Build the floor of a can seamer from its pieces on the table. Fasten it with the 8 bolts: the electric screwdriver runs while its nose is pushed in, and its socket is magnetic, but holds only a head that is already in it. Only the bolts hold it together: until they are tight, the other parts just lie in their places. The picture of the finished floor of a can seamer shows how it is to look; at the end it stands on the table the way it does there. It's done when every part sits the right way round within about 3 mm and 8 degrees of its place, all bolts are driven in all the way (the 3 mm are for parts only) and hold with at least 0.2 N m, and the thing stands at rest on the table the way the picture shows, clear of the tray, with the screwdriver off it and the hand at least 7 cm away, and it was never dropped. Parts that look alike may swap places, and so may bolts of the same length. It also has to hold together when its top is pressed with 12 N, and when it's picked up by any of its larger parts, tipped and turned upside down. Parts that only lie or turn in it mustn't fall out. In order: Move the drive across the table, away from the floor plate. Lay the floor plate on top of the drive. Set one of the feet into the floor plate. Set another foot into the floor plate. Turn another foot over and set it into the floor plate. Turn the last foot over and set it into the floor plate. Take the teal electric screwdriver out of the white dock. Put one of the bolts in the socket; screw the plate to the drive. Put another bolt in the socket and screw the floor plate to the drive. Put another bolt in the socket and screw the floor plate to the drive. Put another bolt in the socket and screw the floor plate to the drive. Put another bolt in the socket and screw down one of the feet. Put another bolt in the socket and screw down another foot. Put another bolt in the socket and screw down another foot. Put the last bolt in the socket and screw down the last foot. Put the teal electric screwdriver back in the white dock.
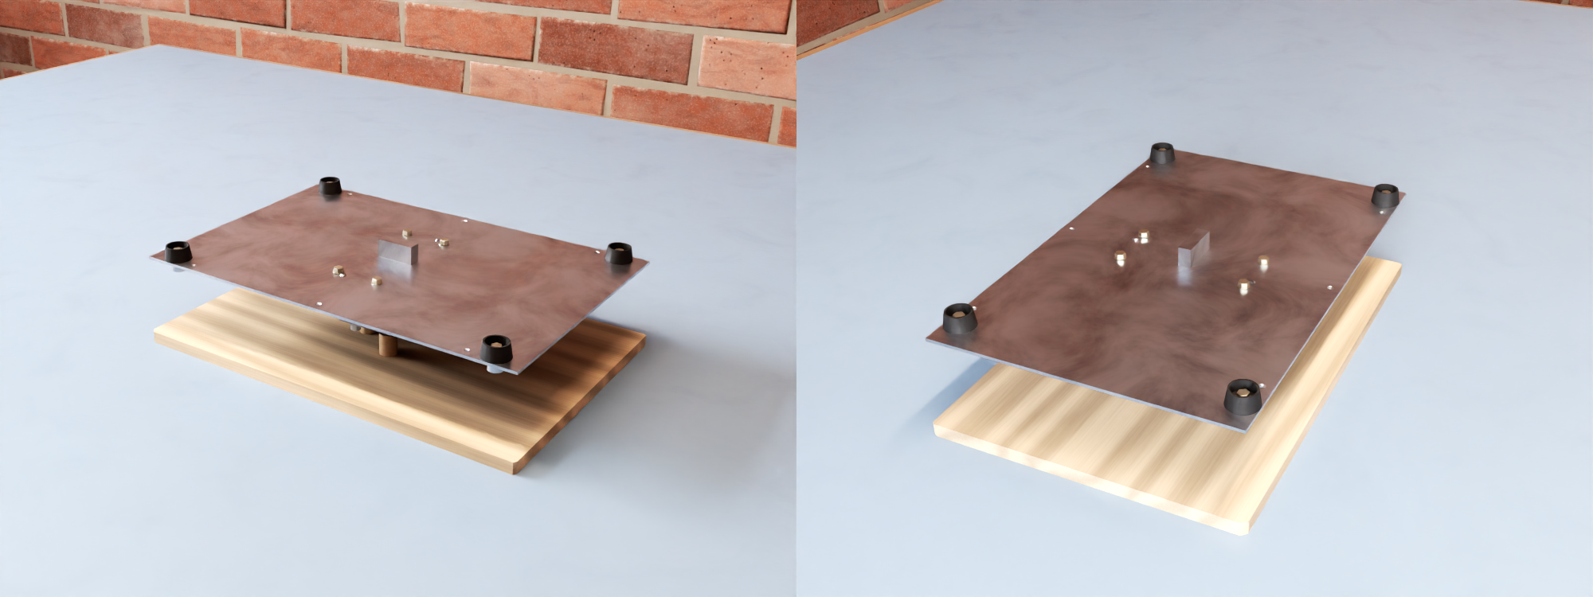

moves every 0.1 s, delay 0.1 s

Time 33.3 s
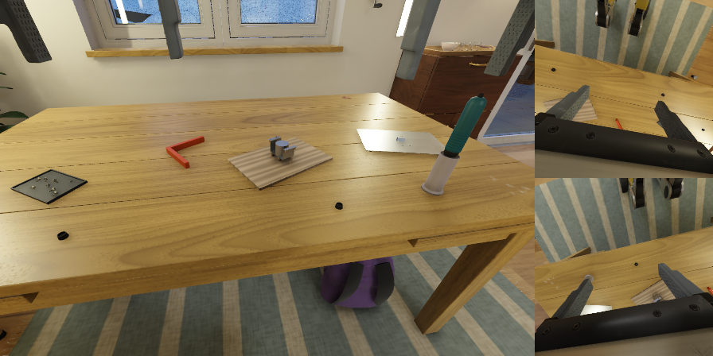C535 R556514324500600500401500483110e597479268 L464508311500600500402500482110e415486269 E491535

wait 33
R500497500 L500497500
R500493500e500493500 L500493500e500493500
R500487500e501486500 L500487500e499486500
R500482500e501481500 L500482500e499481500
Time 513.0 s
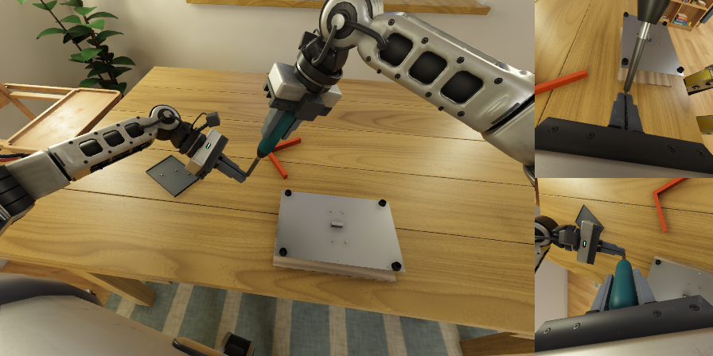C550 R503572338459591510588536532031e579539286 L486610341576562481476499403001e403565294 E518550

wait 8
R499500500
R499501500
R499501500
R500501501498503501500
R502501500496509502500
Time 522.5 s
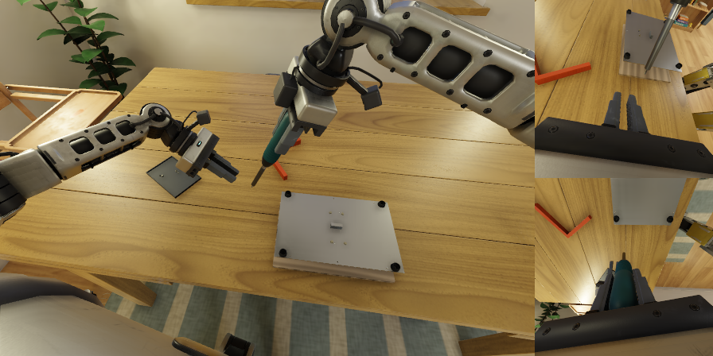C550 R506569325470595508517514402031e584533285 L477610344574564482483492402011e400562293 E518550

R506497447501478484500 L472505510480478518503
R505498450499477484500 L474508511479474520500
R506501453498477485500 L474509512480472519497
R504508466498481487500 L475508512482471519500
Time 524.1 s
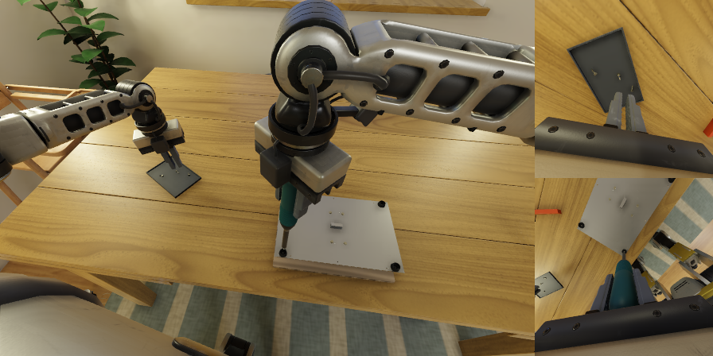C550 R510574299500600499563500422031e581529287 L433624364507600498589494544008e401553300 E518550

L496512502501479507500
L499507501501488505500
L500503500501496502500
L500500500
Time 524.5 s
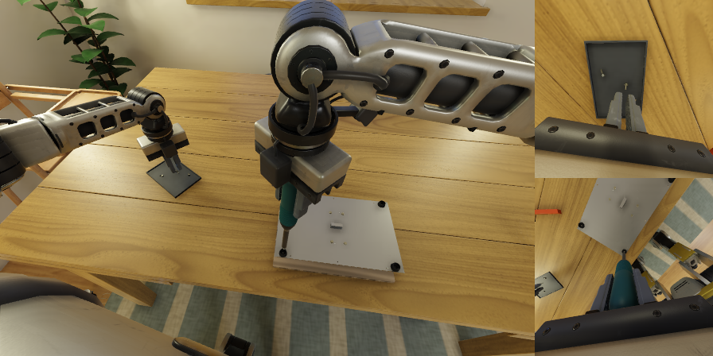C550 R510574299500600499563500422031e580529287 L433627364500600500579500562008e403555301 E518550

hold
hold
hold
hold
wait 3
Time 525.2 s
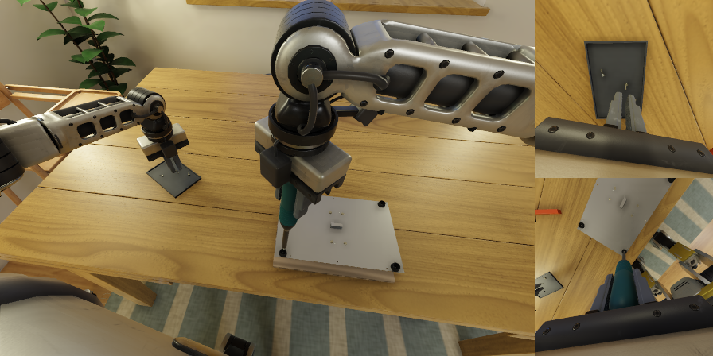C550 R510574299500600499563500422031e581529287 L432627364500600500579500561008e402555301 E518550

hold
hold
hold
hold
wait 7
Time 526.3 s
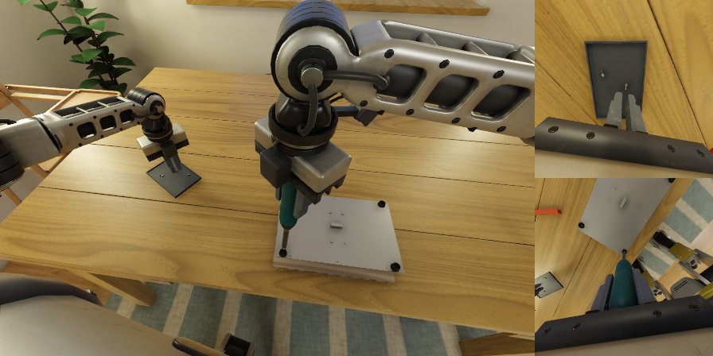C550 R510574299500600499563500422031e581529287 L432627364500600500579500561008e402555301 E518550

hold
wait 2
R500501499 L500504501500495500500
R500505498 L500511502500489500500
R500507498 L500513502500489500500
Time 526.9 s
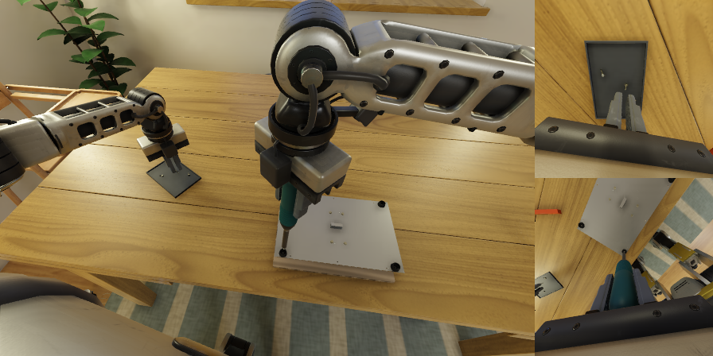C550 R510575299500600500563500422031e581529287 L432628364500600500576500565008e403556301 E518550

R500506499 L500511501500494500500
R500505500 L500509500
R500503500 L500507500
R500501500 L500504500
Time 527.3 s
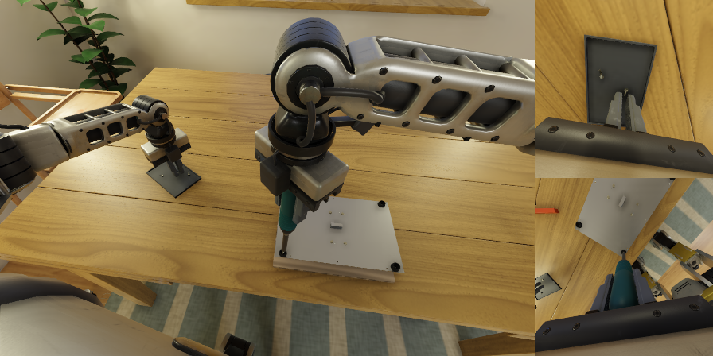C550 R510578299500600499563500422031e581531287 L432633365500600500570500571008e405557302 E518550

L500502500500500500503
L500501500500500500503
L500501499500500500496
hold
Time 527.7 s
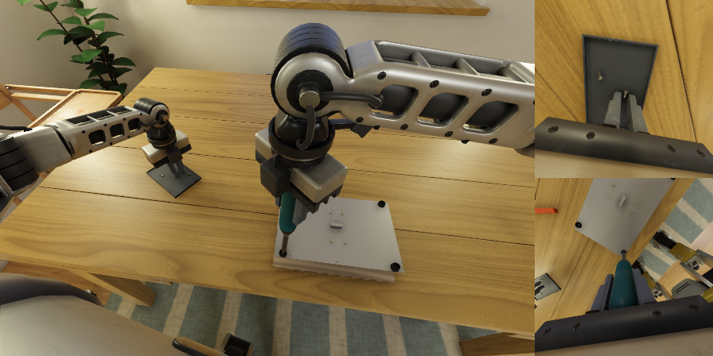C550 R510578299500600499563500422031e581531287 L432633365500600500570500571003e405558302 E518550

L499501500500500500495
hold
hold
hold
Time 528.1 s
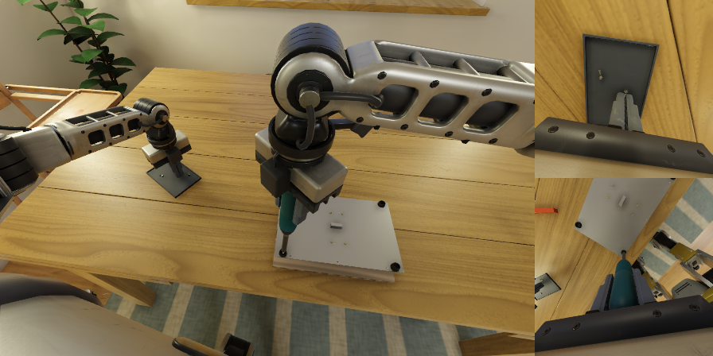C550 R510578299500600499563500422031e581531287 L432634365500600500570500571001e405558302 E518550

hold
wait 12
R499501500
R499502500
R499502500
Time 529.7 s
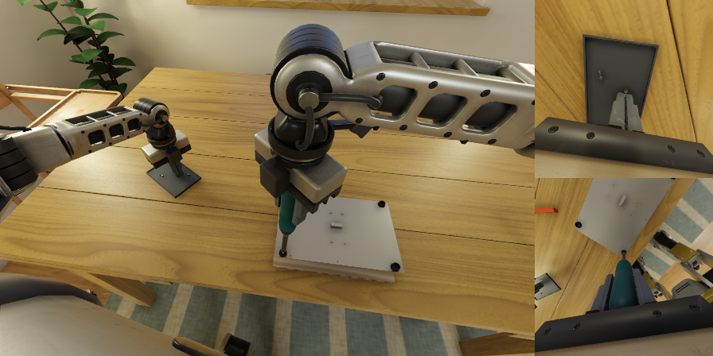C550 R510578298500600499563500422031e581531287 L432634365500600500570500571001e405558302 E518550

R500501500
R500501500
hold
R500500500
